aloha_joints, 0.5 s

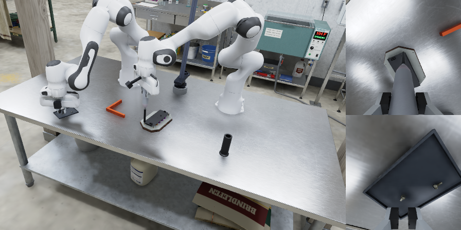R joints 17 38 -27 121 35 29 -60, 608 -482 30, 1 0 -100, -40 91 -1, 12. L joints -15 27 61 119 -31 51 29, 488 -31 207, 1 -1 -100, -57 -82 0, 32. Camera 1554 472 842, -80 -26 -54, -36 93 8
[-0.262, 0.476, 1.061, 2.072, -0.546, 0.888, 0.498, 0.40, 0.303, 0.655, -0.474, 2.113, 0.612, 0.510, -1.048, 0.15]

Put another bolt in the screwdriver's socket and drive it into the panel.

[-0.257, 0.477, 1.058, 2.067, -0.549, 0.897, 0.500, 0.00, 0.303, 0.655, -0.474, 2.113, 0.611, 0.510, -1.048, 0.15]
